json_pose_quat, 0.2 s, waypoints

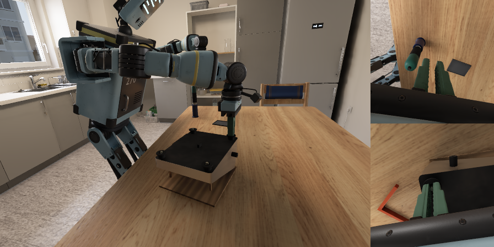R 628 -285 151, 0 0 -100, -18 -98 0, 6. L 403 373 297, 0 0 -100, 98 -18 0, 12. Base. Camera 652 -931 419, -27 90 -34, 96 27 -7
{"right": {"position": [0.628, -0.285, 0.151], "rotation": [0.001, 0.996, -0.090, -0.001], "gripper": 0.006}, "left": {"position": [0.403, 0.373, 0.297], "rotation": [0.002, 0.768, 0.641, 0.000], "gripper": 0.012}, "base": [0.000, 0.000, 0.000]}

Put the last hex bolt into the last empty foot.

{"right": {"position": [0.628, -0.285, 0.149], "gripper": 0.000}}
